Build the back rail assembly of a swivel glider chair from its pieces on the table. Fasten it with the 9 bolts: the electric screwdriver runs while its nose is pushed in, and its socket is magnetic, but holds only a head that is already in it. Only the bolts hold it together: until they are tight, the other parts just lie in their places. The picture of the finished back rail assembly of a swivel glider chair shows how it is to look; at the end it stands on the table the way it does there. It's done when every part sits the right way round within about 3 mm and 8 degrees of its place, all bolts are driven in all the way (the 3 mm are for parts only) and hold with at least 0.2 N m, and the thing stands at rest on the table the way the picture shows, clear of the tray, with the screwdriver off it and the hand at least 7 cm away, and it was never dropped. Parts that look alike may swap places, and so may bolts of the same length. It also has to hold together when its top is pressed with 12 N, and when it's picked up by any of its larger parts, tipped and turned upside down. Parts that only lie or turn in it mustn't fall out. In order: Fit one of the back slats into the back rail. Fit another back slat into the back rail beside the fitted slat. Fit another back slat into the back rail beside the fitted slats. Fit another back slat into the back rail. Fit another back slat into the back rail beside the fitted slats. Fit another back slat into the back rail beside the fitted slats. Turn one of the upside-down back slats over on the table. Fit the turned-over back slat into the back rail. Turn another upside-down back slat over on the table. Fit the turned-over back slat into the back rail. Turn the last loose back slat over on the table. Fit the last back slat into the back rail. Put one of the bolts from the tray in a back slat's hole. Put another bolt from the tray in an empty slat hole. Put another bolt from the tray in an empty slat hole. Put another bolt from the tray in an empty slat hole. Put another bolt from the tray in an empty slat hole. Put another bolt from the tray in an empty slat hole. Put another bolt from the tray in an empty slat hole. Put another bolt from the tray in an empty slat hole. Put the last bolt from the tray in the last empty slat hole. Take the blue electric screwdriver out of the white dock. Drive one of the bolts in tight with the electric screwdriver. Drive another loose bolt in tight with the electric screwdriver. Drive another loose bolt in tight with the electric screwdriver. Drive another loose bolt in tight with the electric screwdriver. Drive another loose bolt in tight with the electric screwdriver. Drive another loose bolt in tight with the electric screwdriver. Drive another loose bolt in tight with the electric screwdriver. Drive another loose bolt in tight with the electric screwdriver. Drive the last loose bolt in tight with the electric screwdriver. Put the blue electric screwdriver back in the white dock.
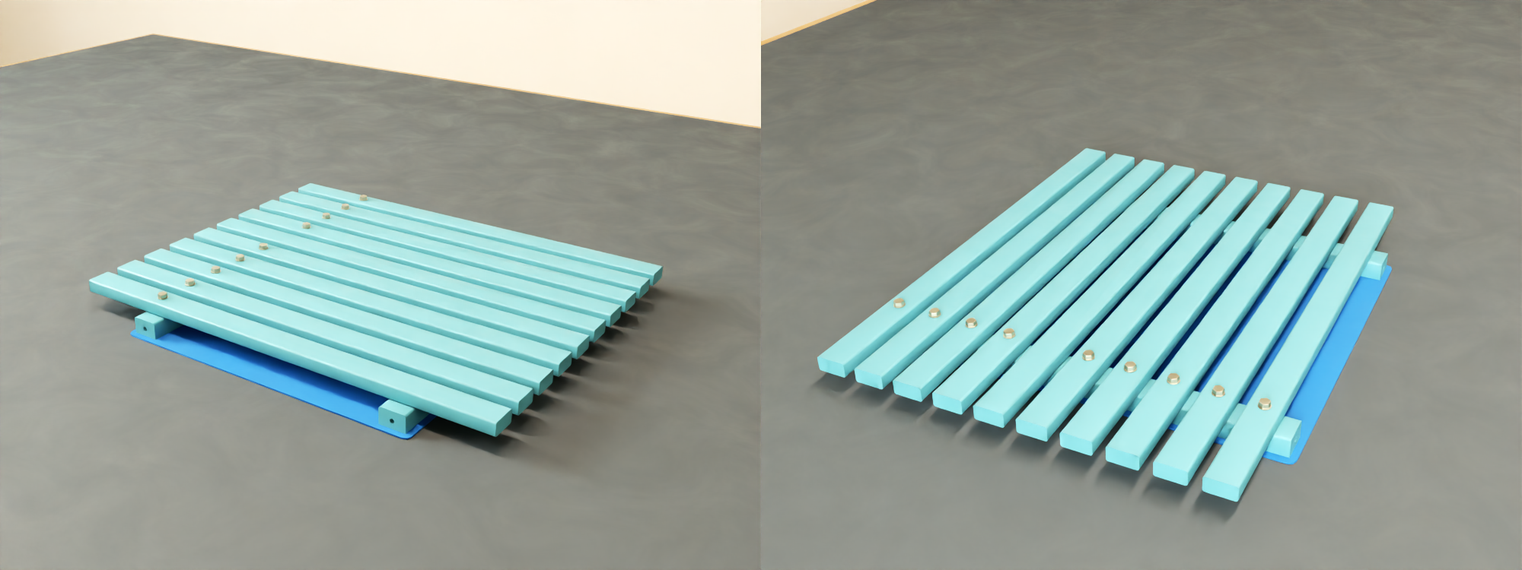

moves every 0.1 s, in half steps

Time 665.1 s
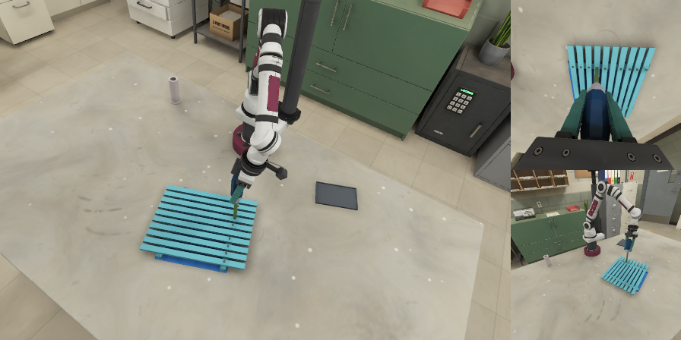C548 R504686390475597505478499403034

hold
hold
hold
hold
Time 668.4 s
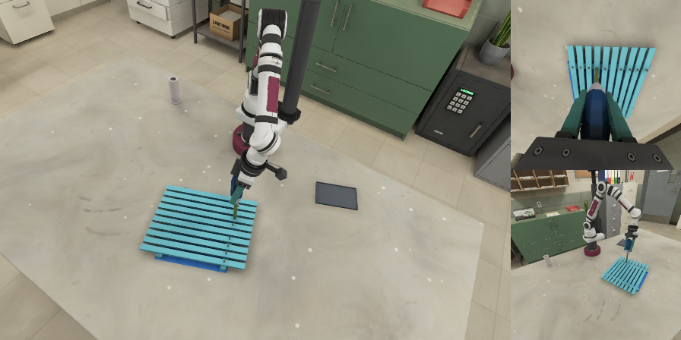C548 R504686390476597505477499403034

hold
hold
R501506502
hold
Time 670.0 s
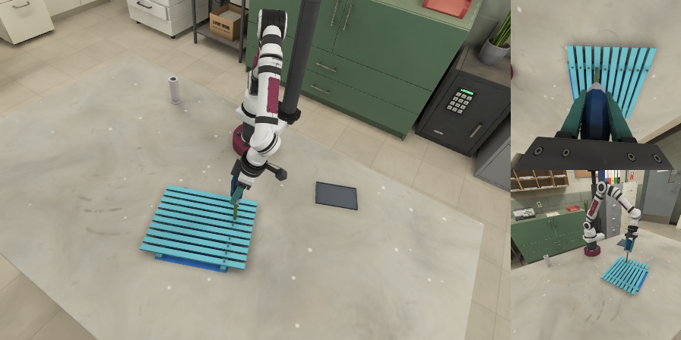C548 R504687390475597505478499403034

hold
R498506501
hold
hold
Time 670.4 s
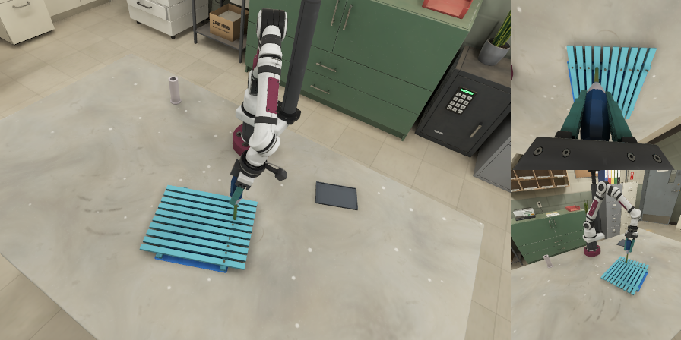C548 R504687390476597505478499403034

R500506500
hold
hold
hold
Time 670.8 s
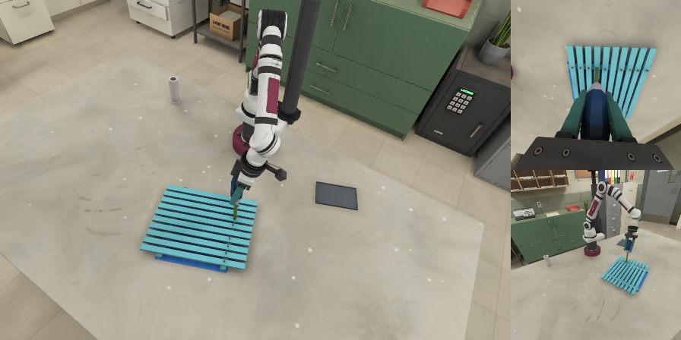C548 R504687389476597505477499403034

hold
R500506500
hold
hold
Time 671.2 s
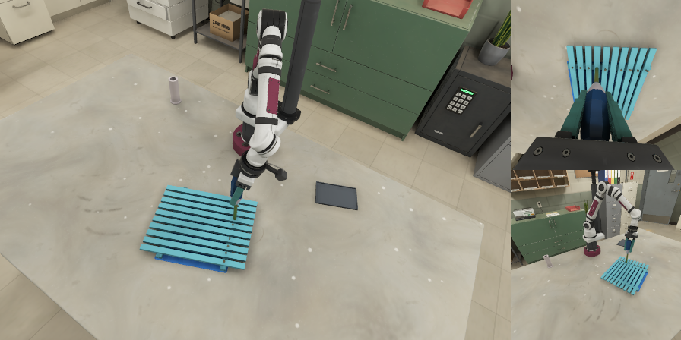C548 R504687389476597505478499403034

hold
hold
hold
hold
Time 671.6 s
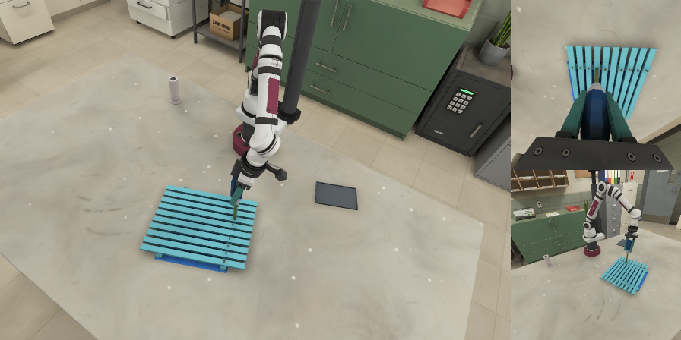C548 R504687389476597505478499403034

hold
hold
hold
hold
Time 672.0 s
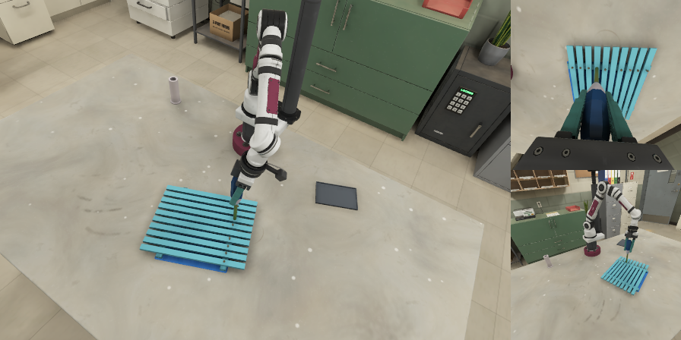C548 R504687389476597505478499403034

hold
hold
hold
hold
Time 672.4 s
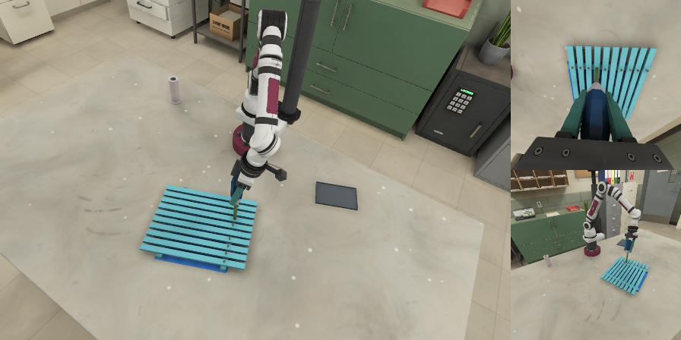C548 R504687389476597505478499403034

hold
hold
hold
hold
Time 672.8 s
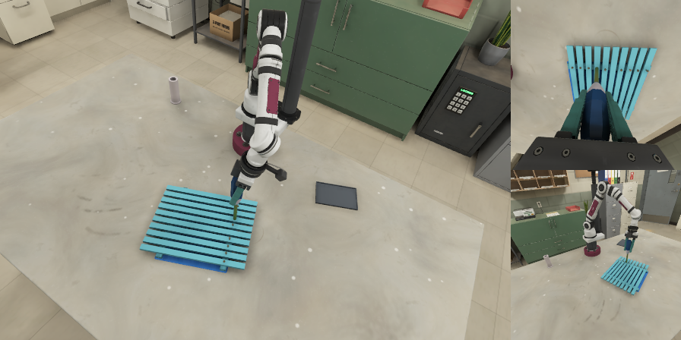C548 R504687389476597505478499403034

hold
hold
hold
hold
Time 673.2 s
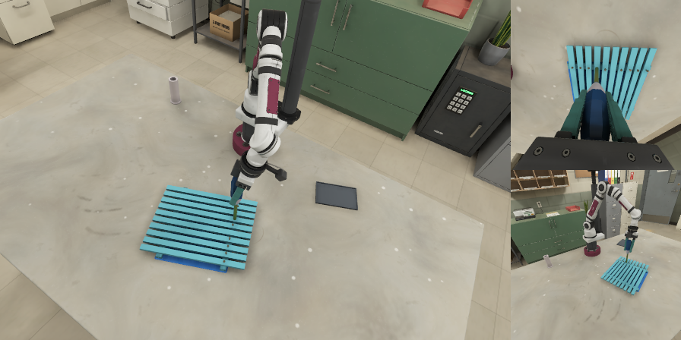C548 R504687389476597505478499403034

hold
hold
hold
hold
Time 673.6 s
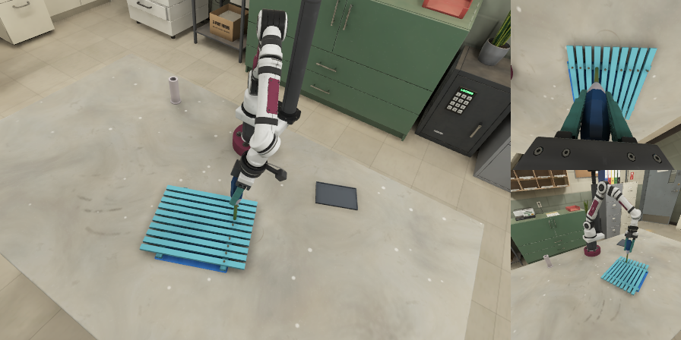C548 R504687389476597505478499403034

hold
hold
hold
hold
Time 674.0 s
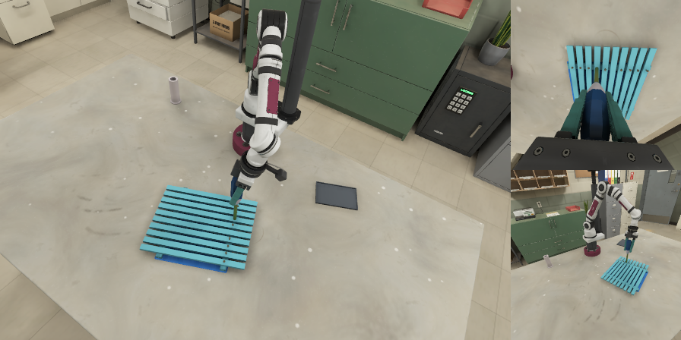C548 R504687389476597505478499403034

hold
hold
R500502500
R500492500
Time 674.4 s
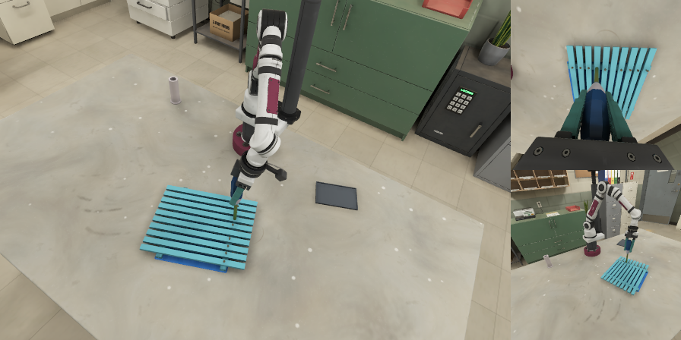C548 R504687389475597505477499403034

R500484500
R499478498
R498478492
R495488483
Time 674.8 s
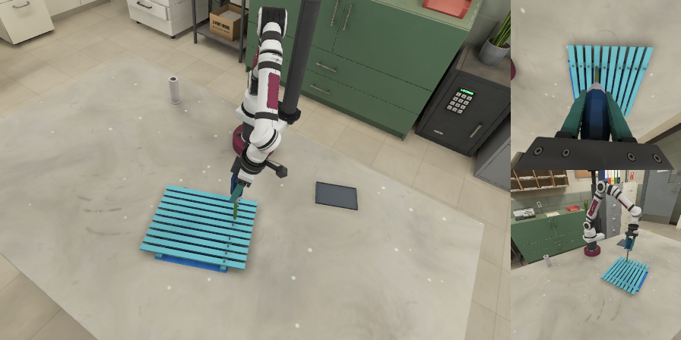C548 R504683389476597505478499403034

R495496477
R495498472
R495498478
R496498489
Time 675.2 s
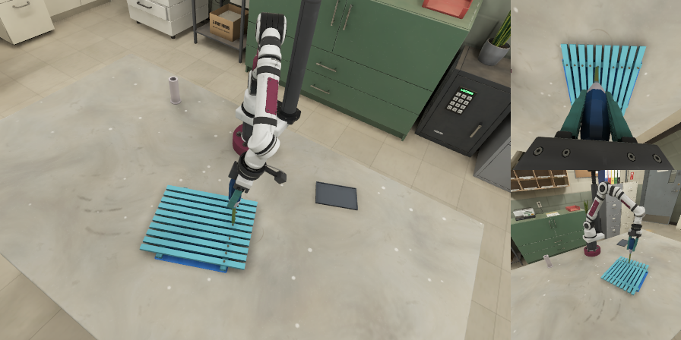C548 R503683384476597505478500403034

R498498494
R499500498
R500502500
R502504499
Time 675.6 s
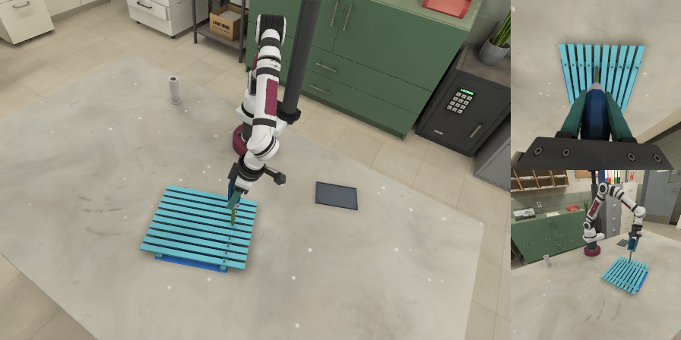C548 R502683383476597505478499403034

R503504501
R501502502
R500502500
R500502500
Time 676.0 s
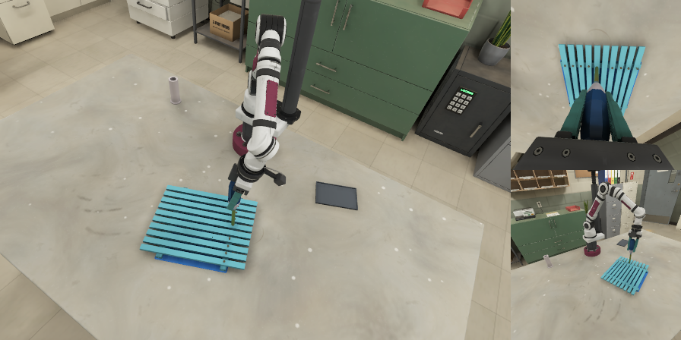C548 R503684383476597505478499403034

R500500500500498500500
hold
R500502500500500500500
hold
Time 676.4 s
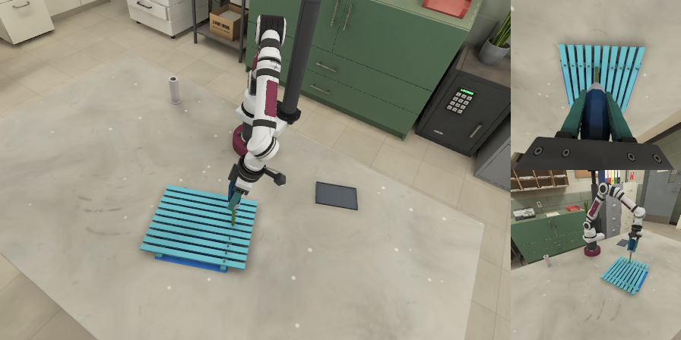C548 R503684383476597505478499402034

hold
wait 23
R500502500500492500500
R500502500500476500500
R500502500500464500500
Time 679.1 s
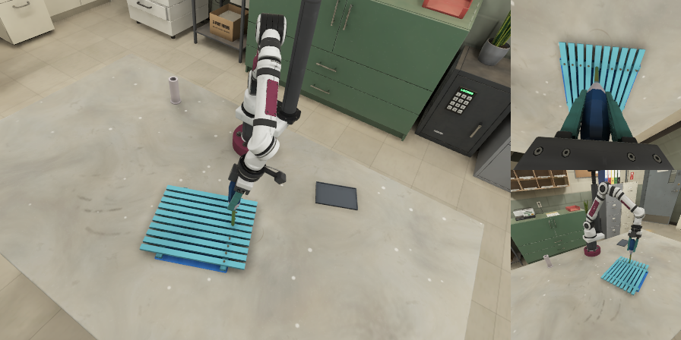C548 R503684383475597502486499401034

R501502497500462500500
R501502497500462500500
R499498498500462500500
hold
